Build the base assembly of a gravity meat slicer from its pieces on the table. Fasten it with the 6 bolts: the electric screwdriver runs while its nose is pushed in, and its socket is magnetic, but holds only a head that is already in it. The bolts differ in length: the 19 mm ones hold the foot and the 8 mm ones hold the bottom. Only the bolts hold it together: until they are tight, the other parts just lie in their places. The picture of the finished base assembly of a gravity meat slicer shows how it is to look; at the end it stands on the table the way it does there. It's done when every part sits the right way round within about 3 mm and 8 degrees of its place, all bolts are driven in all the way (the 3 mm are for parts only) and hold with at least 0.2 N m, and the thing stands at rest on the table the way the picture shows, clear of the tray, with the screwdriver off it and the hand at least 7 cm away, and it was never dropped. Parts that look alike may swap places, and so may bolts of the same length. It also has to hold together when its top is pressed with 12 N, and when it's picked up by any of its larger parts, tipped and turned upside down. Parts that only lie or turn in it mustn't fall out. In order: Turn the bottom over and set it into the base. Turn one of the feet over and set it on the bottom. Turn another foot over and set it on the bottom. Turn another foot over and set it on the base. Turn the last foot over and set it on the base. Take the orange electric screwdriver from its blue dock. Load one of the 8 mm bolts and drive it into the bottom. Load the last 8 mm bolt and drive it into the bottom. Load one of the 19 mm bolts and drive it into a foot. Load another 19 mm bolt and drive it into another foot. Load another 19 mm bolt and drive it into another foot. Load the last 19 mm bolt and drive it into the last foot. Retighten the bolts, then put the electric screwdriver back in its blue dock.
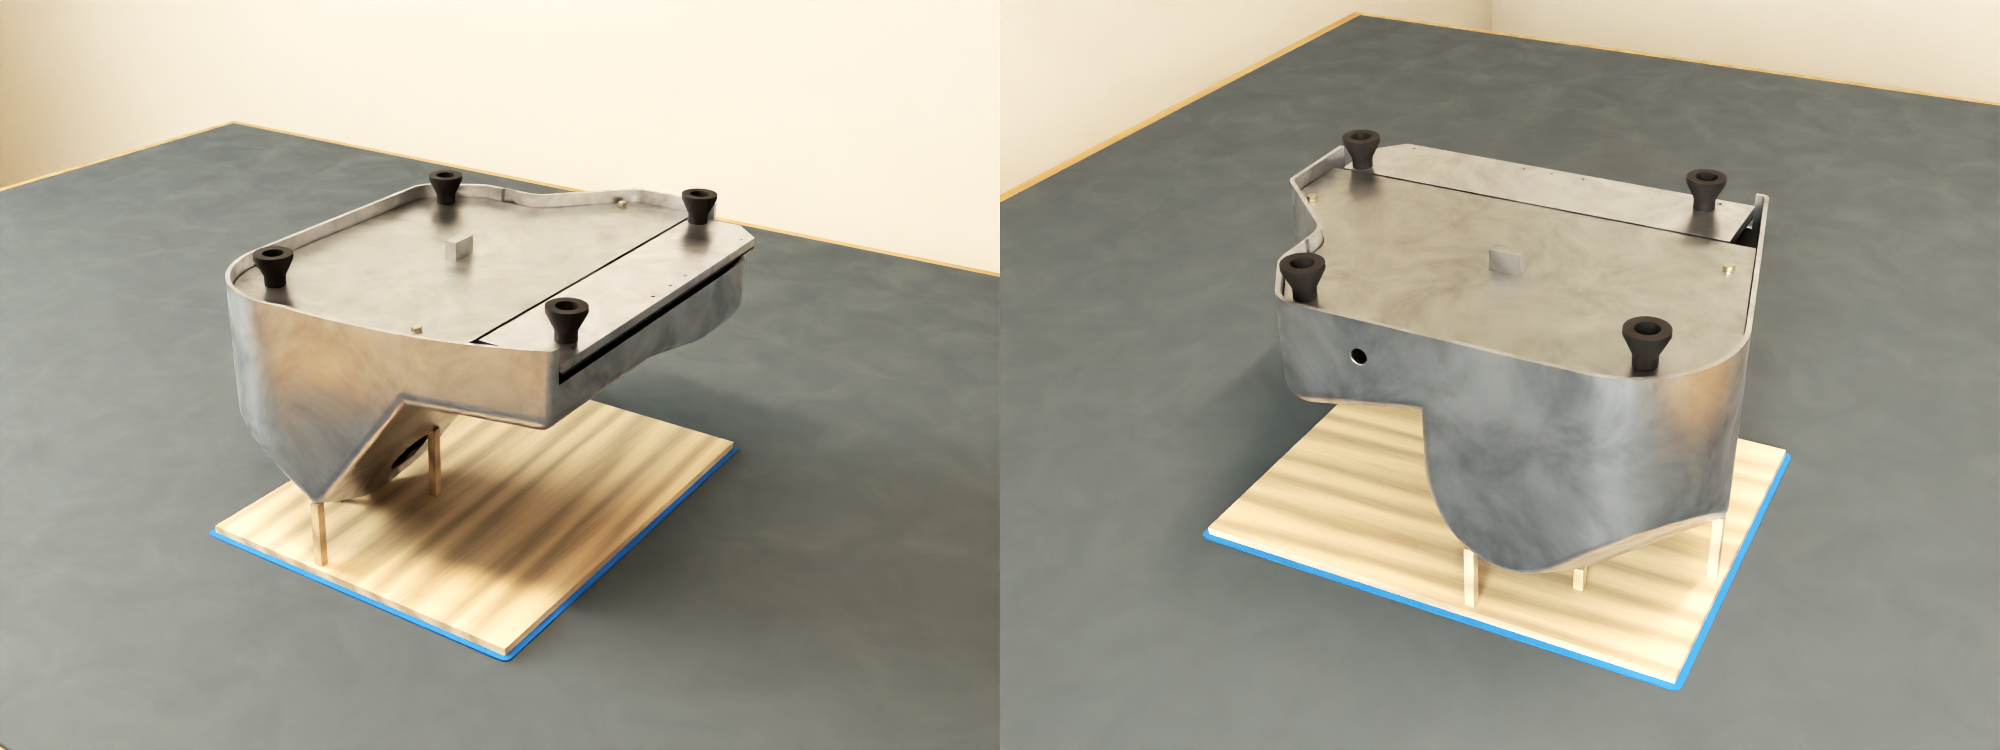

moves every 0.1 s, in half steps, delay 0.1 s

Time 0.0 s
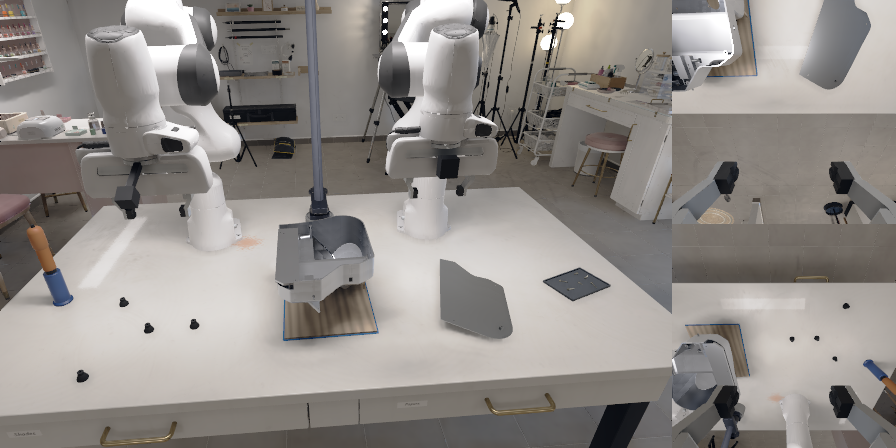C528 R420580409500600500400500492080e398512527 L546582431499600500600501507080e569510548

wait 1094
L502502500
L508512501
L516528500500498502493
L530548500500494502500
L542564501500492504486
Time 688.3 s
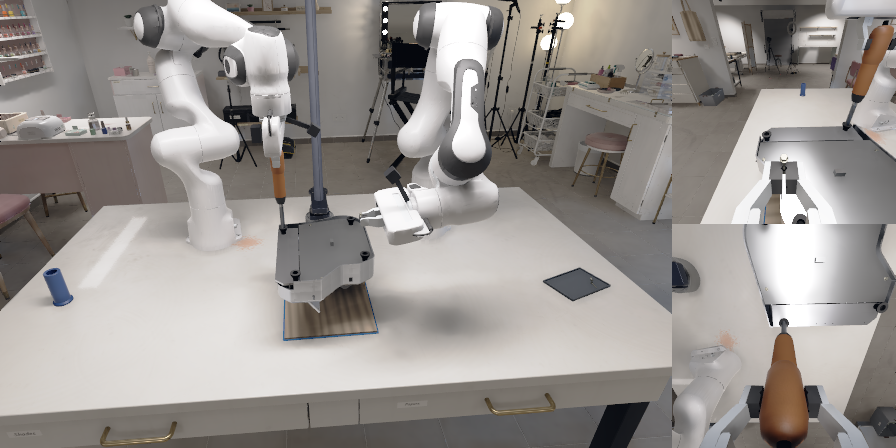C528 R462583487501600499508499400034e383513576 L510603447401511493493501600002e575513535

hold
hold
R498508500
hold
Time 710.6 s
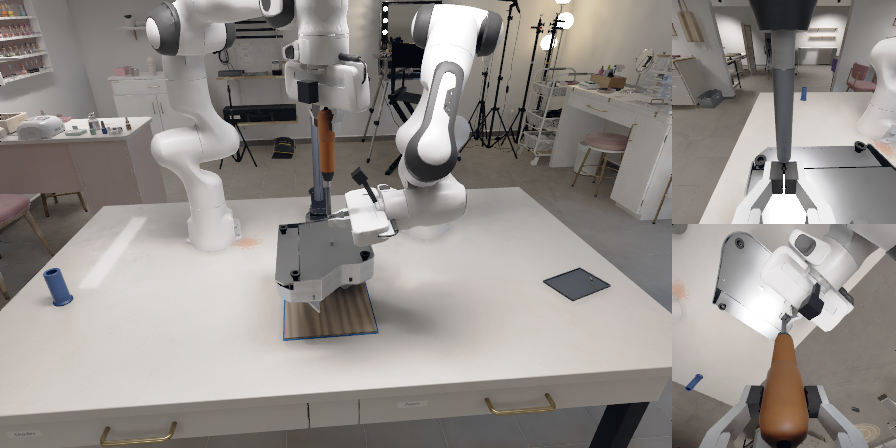C528 R493552447501600500567500426034e410512532 L493603447401510493493501600001e573515531

R500502500500518500500
R500502500500538500500
R500502500500552498500
R500502500500556498500
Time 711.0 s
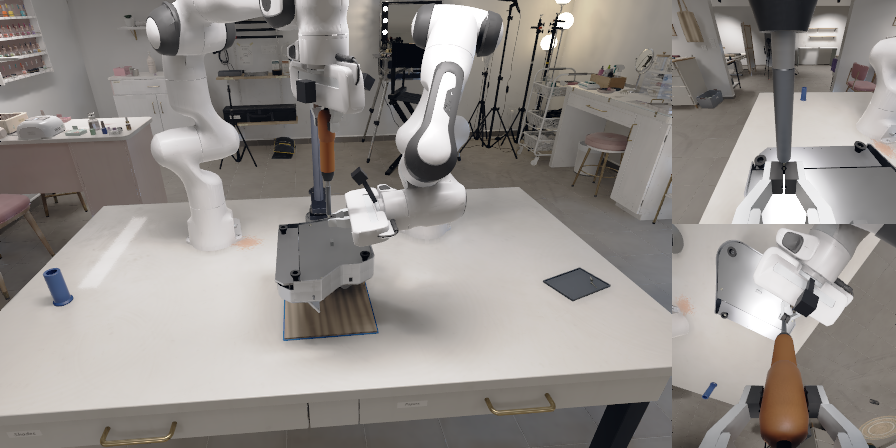C528 R493552447501600500547499412034e410512532 L493603447401510493493501600001e573515531

R500502500500558500500
R502498500500560500500
R500500500500560500500
R500500500500558498500
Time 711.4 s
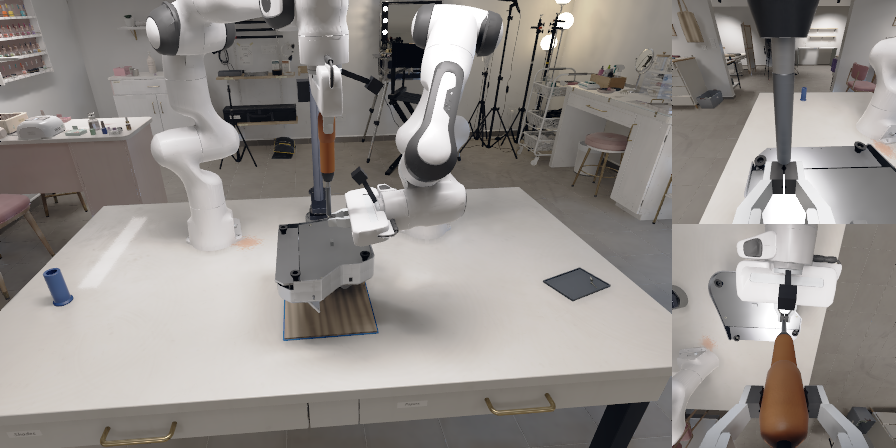C528 R493552447501600500503500400034e410512532 L493603447401510493493501600001e573514531

R500500500500558500500
R502500500500558500500
R500502500500556500500
R500502500500550498500
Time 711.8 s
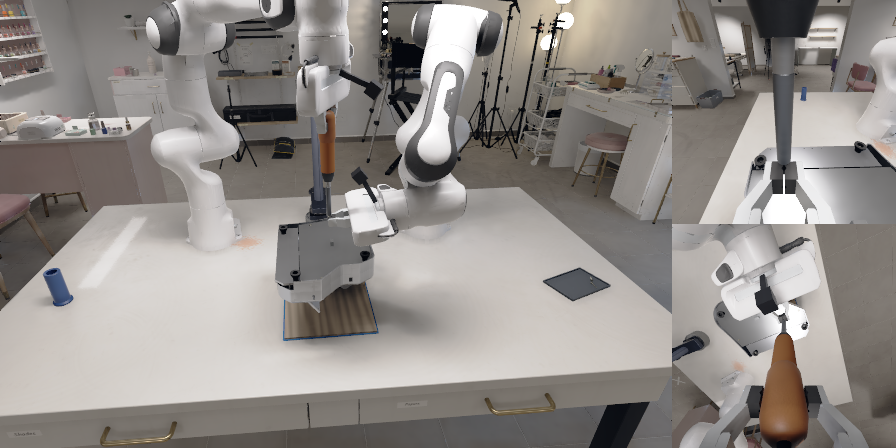C528 R493553447500600499460500408034e410512532 L493603447401510493493501600001e573514531

R500502500500530498500
R500500500500510500500
hold
hold
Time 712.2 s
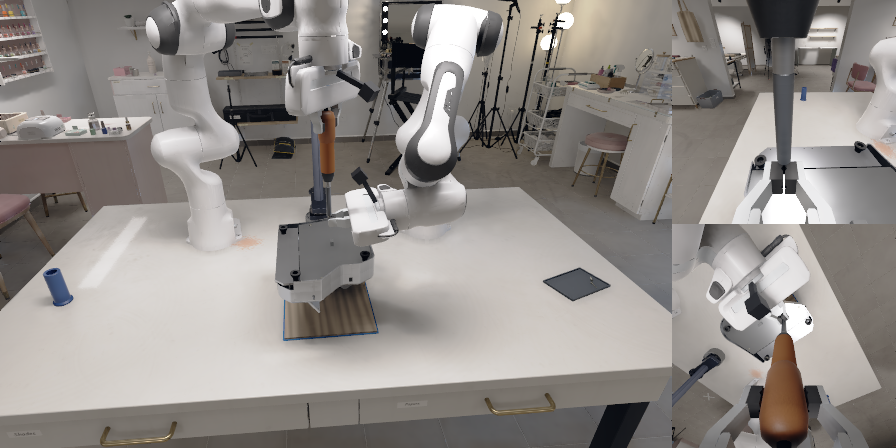C528 R493553447500600499448500415034e410512532 L493603447401510493493501600001e573515531

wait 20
L500500500500500500514
L500500500500500500512
hold
hold
hold
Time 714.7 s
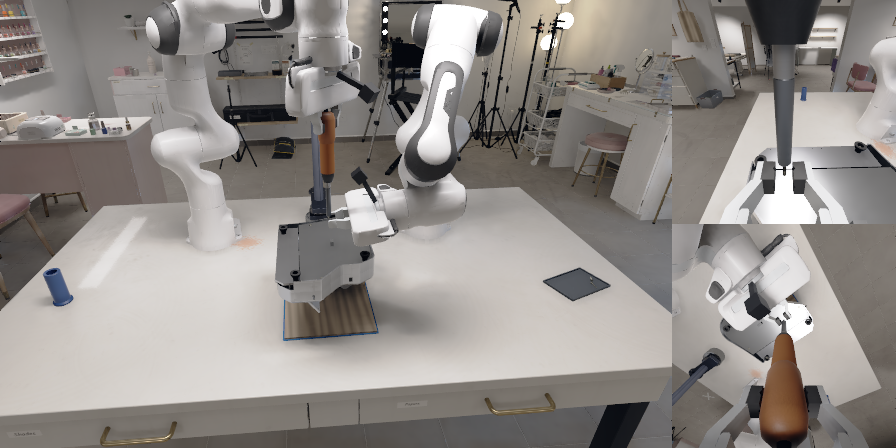C528 R493553447500600499448500415034e410512532 L493603447401510493493501600013e573514531

hold
hold
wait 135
R500494500 L506500499
R500482500 L518498500
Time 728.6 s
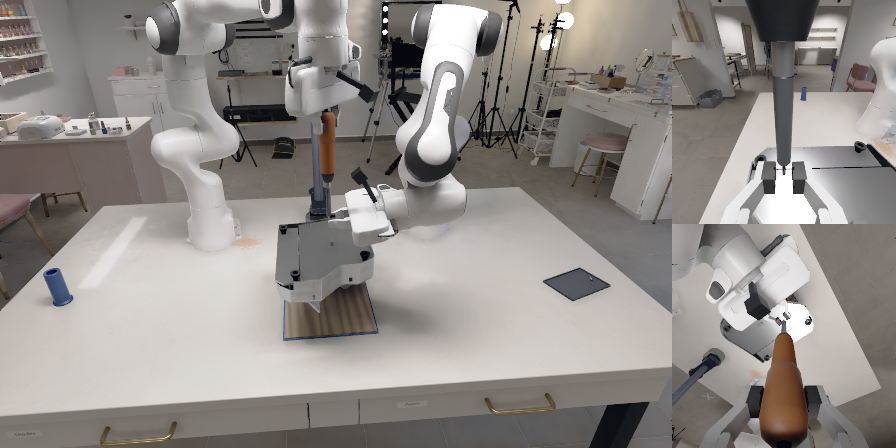C528 R493553447501600499448500415034e410512532 L493603447401510493493501600013e573514531

R496476497 L539498503500500498500
R485486490500498500500 L561500505497500494500
R472510481500496500500 L579510506493502489500
R456538471500494500500 L590522513486504484500
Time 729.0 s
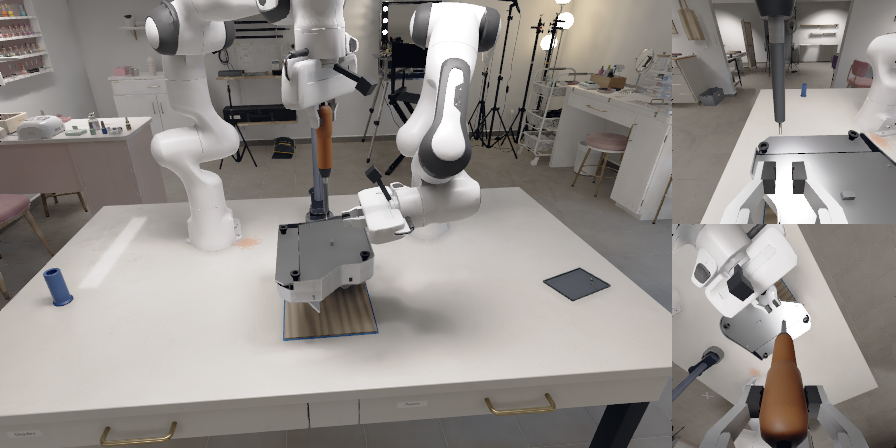C528 R491550445501600499449500414034e409512532 L503603447401513492493502600013e573513535

R445558464500492500500 L597532516483504478500
R441566463500492500500 L599534516483504476500
R446562466500492498500 L598534514483506474500
R454554469500494500500 L598536514485508474500
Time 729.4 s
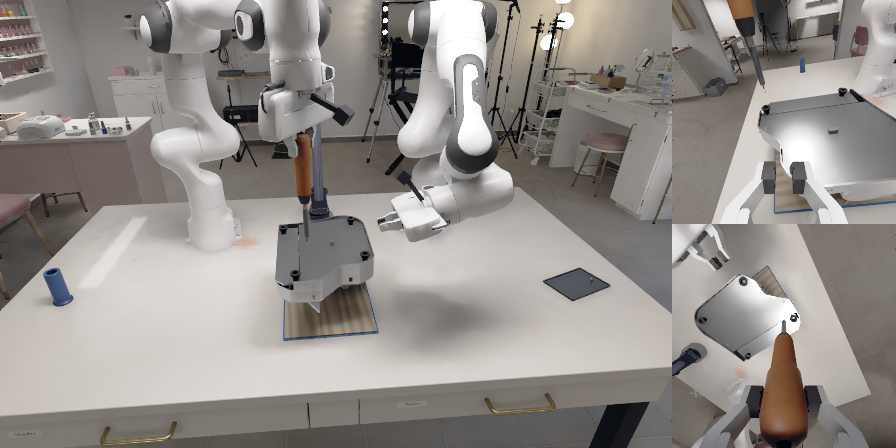C528 R479565437501600499455500411034e406511533 L526610451405530492497517598013e573511542

R467544478500496500500 L596536514485508474500
R483532490 L596536514485508474500
R496520498 L594534515485510474500
R500508500 L595534517485510474500
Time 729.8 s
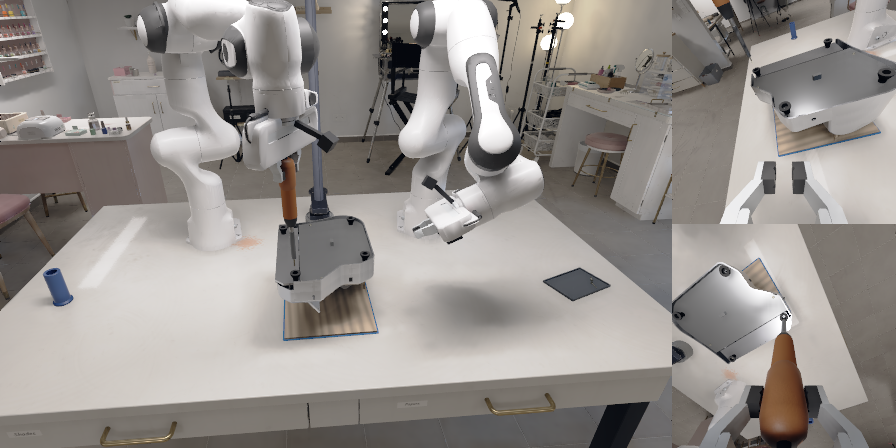C528 R474572434501600499456500410034e405511533 L547617455412547493508528596013e575511543

L595534517485510474504
L592536515487510473500
L592536515487512473500
L594534515487512473497
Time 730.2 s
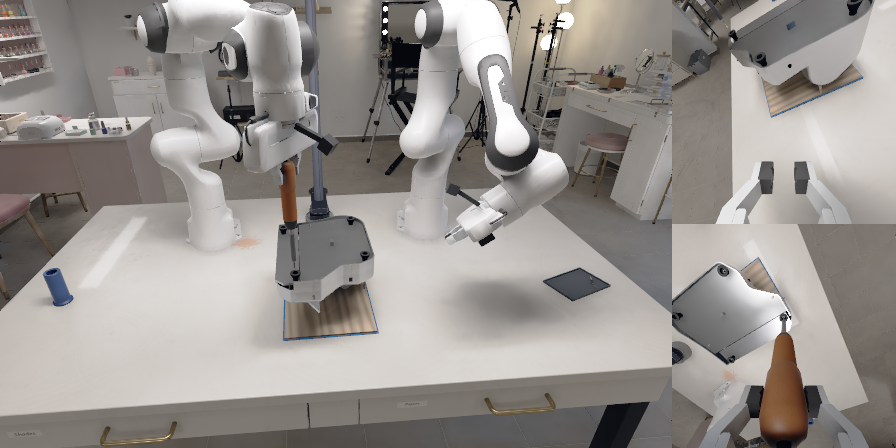C528 R474573434501600499456500410034e405511532 L567625458422562494521536591017e578511544

L598534514487514475500
L599534516489514475500
L601534516489514473500
L598534514489514473500
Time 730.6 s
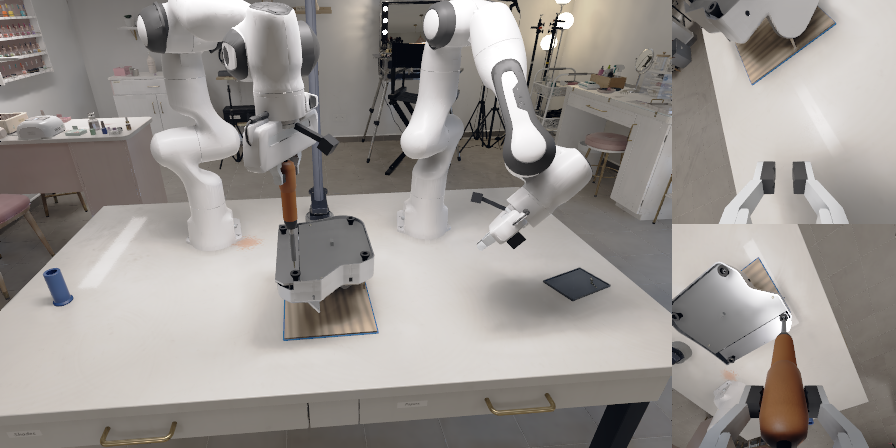C528 R474573434501600499456500410034e405511533 L588632462433574495537539584014e582511543

L596534514491514475500
L596534514491516475500
L596534514491516473500
L596536514491516473500
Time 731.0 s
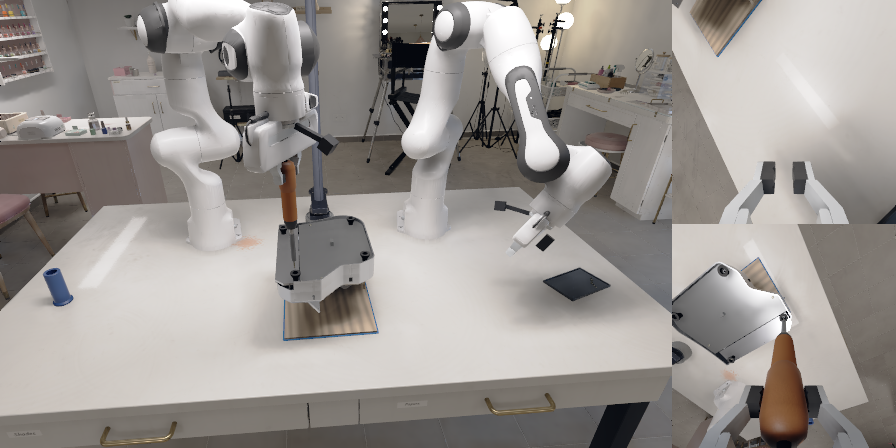C528 R474573434501600499456500410034e405511533 L606638465445584496551537578014e587512541

L596536514493516473500e539512491
L599534516495518474500
L601532516493518475500
L601532516493518475500
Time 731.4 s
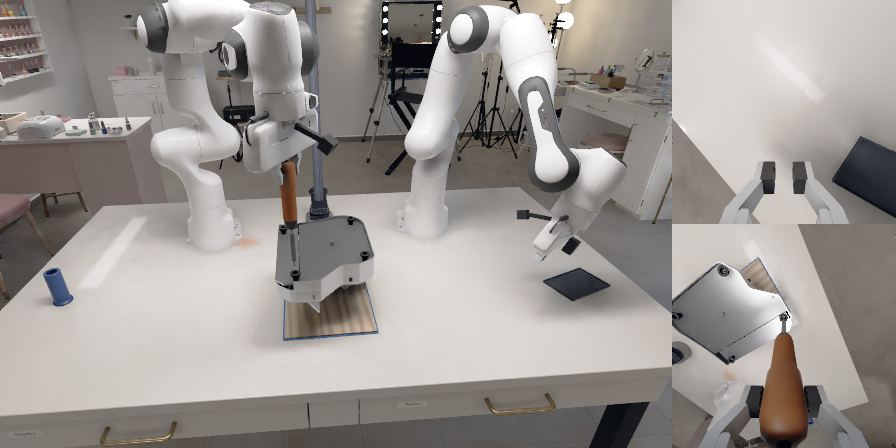C528 R474573434501600499456500410034e405511533 L630646469463593498569529567014e597516538

L598532514495518474504
L596532514497518474500
L595532517497518474500
L597534516497518474497
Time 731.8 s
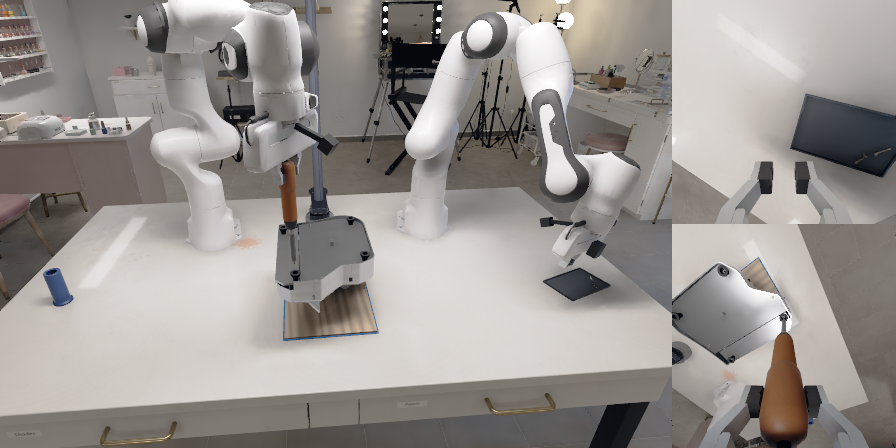C528 R474573434501600499456500410034e405511533 L651653473480598499581517556018e605520536

L594532515499518474500
L586530512499516478500
L571526507500514482500
L551520506500510486500
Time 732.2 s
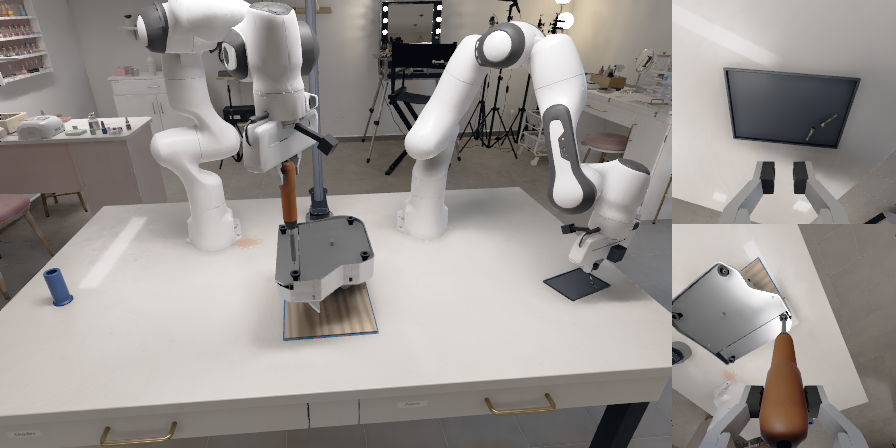C528 R474573434501600499456500410034e405511533 L669659476495600500589504545015e613525533

L531510502499506490500
L514504500
hold
hold
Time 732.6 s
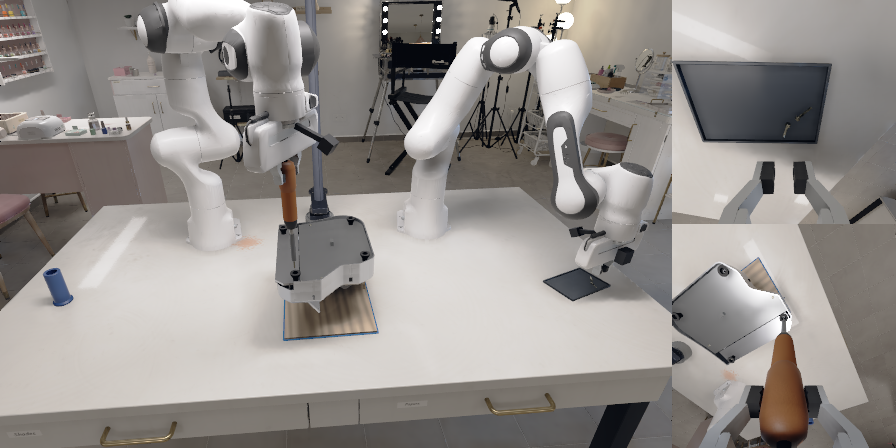C528 R474573434501600499456500410034e405511533 L673661476499600500590501543015e614527532

hold
hold
hold
hold
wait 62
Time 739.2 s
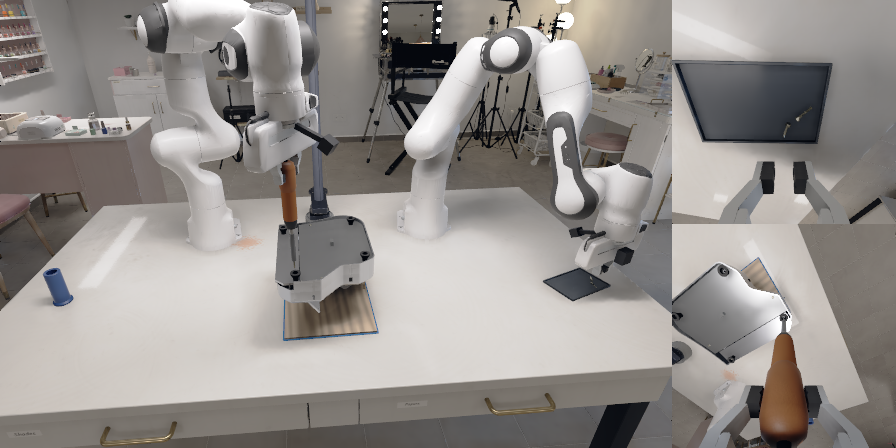C528 R474573434501600499456500410034e405511532 L673661476499600500590501543015e614527532

hold
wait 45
R500500500 L500502502500504500496
R502508502 L500510504500510500500
R502514502 L501520508500518500491
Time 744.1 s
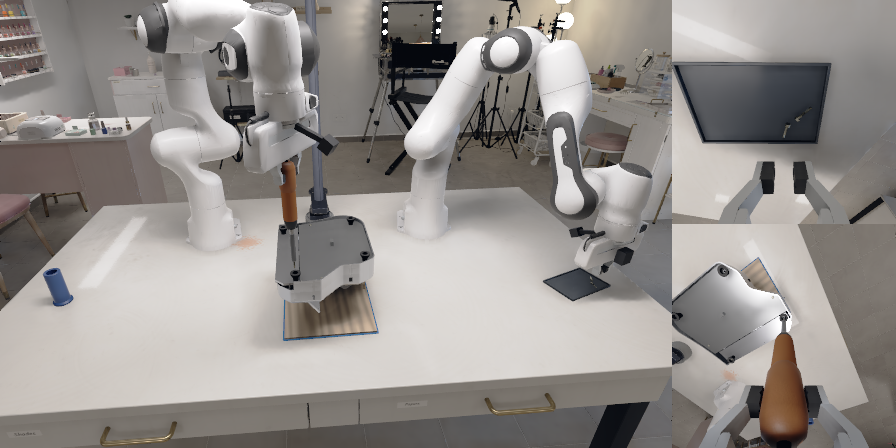C528 R474573434501600499456500410034e405511532 L673661477499600500592501540012e615527532

R502518500 L499526512500528500500
R500514498 L500528514500530500495
R500512500 L499524512500526500500
R500508500 L501520510500518500500
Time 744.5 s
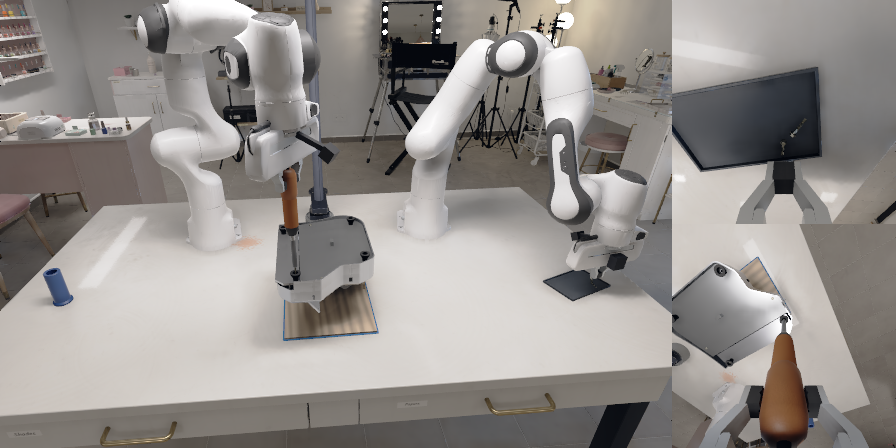C528 R474577434501600499456500410034e405511532 L673667479499600500598501520000e618530532

R500506502 L501518506
L498520502
R500502502 L500512500
R500502500 L500508500
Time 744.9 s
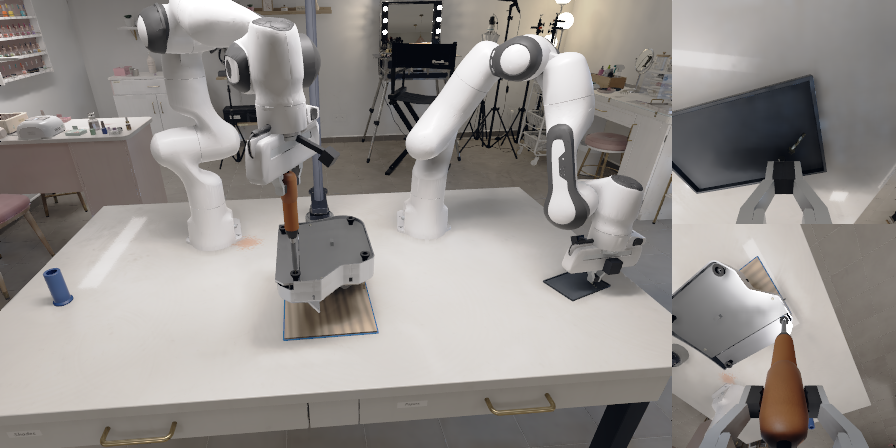C528 R474578434501600499456500410034e405511532 L673671480499600500599501517000e620532531

L500504500
L500504500
L498502502
L495502505
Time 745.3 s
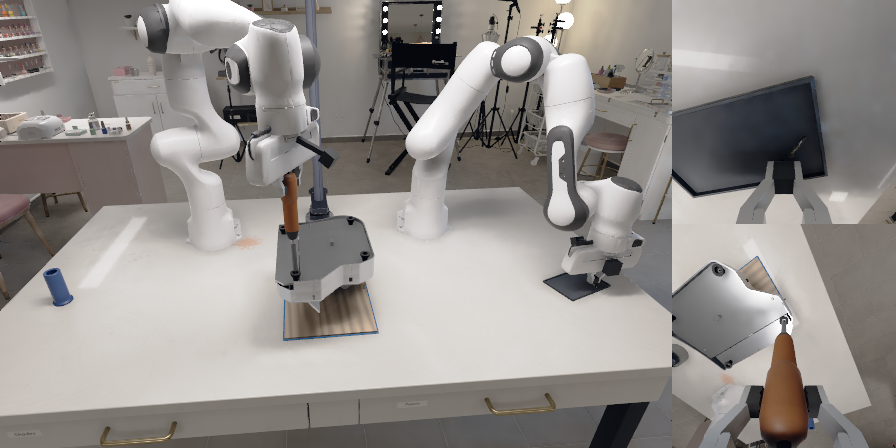C528 R474579434501600499456500410034e405511532 L673671480499600500599500517000e621532531

L493502507
L491502507
L493502507
L495502505
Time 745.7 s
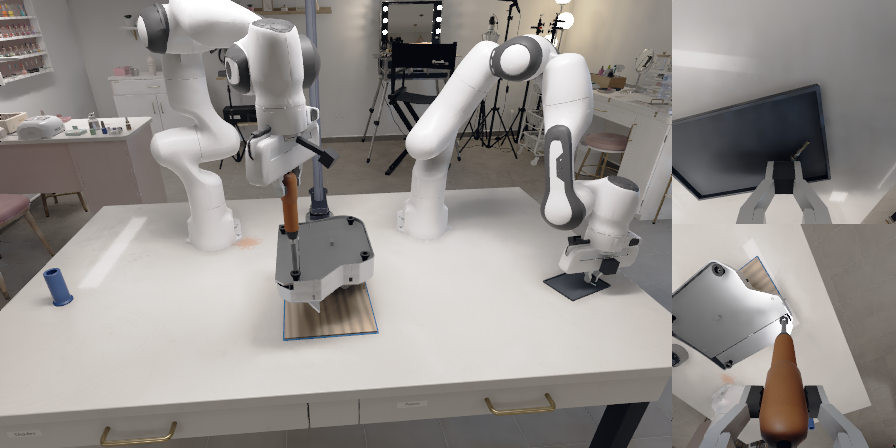C528 R474579434501600500456500410034e405511532 L671671482500600500599500517000e620531531

L496500502
L498498498
L501492494
L505486487500500500516
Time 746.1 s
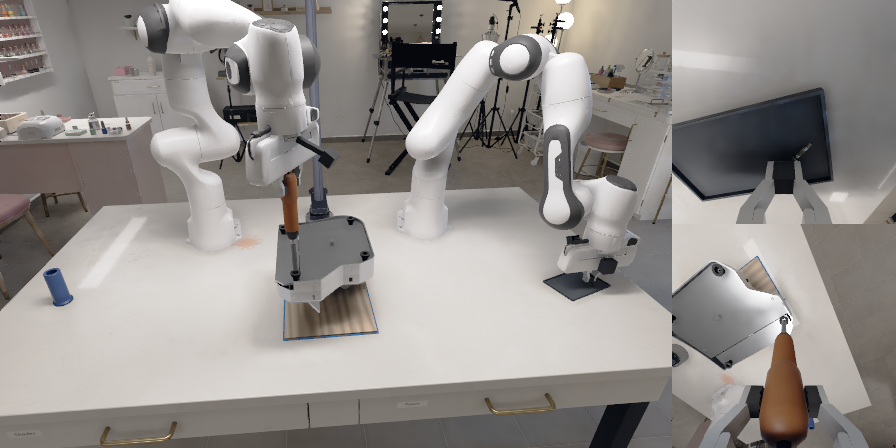C528 R474579434501600500456500410034e405511532 L671671481499600500599501517000e620531531

L508478481
L508478479
L505486487
hold
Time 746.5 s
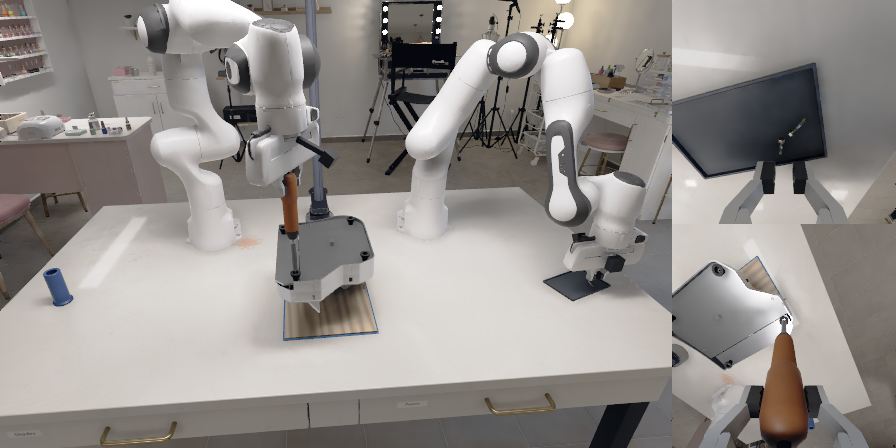C528 R474579434501600499456500410034e405511532 L672667478500600500599500517016e618530531

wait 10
L500498500
hold
hold
hold
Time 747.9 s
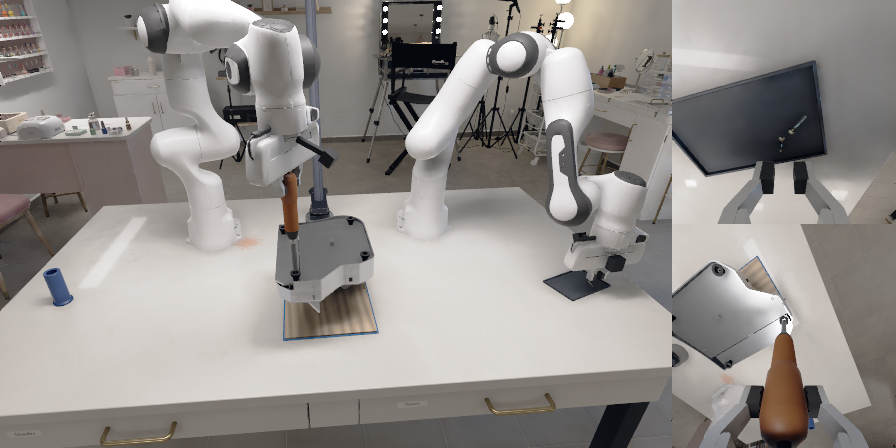C528 R474579434501600499456500410034e405511532 L672666478499600500599501517016e618530531

hold
hold
hold
hold
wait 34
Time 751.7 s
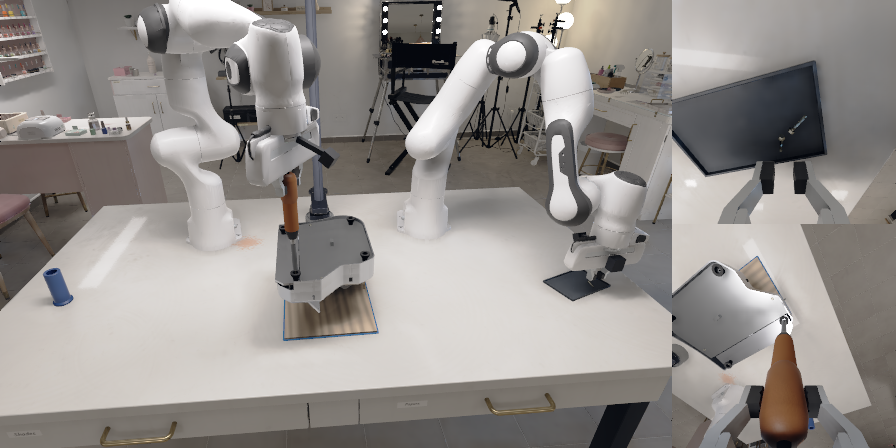C528 R474579434501600499456500410034e405511532 L672666478499600500599501517016e618530531

hold
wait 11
L500502500500502500503
R500502500 L498506500500504500500
R498504498 L496510500500508500496
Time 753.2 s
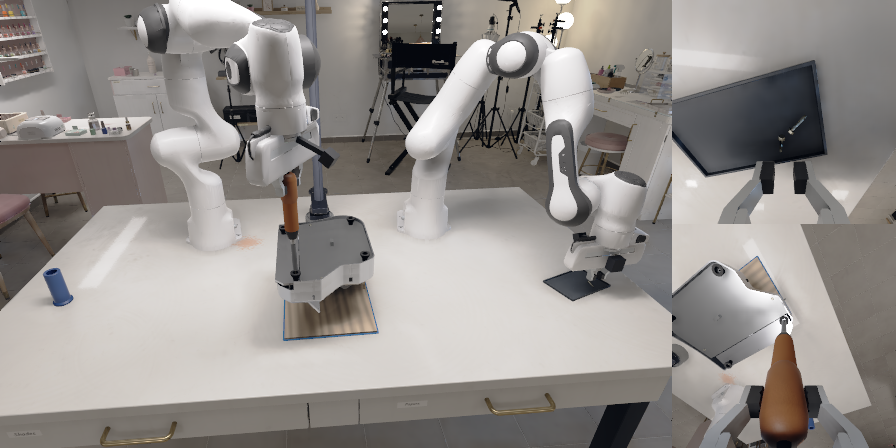C528 R474579434501600499456500410034e405511532 L672667478499600500599501515019e618530531

R498506498 L496510500500508500500
R500504500 L496510500500508500500
R500504500 L498514500
R500504500 L500518500
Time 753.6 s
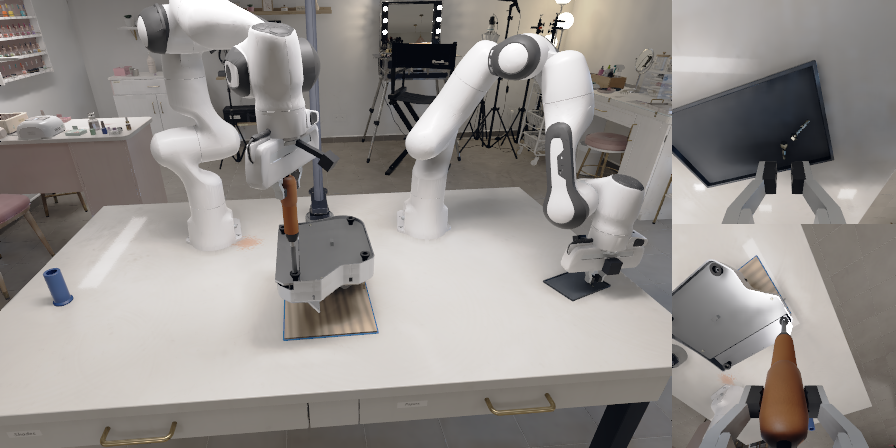C528 R474580434501600499456500410034e406511532 L671670478499600501599501510012e620531531

R500504500 L502516500
R500502502 L502512500
R500502500 L500508500
L498506500
